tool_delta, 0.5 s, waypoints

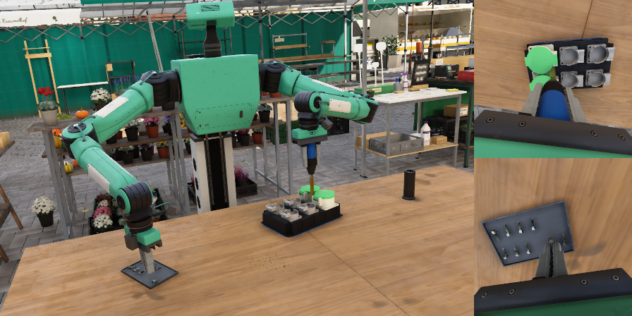R -284 560 969, 4 100 1, 69 -2 -73, 3. L 225 397 1312, 2 100 -1, -95 2 -32, 36. Base. Camera 600, -2 27 96, 100 7 0

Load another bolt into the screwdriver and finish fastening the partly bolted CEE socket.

R609502477478548519498 L507563447500500500464 B500499500
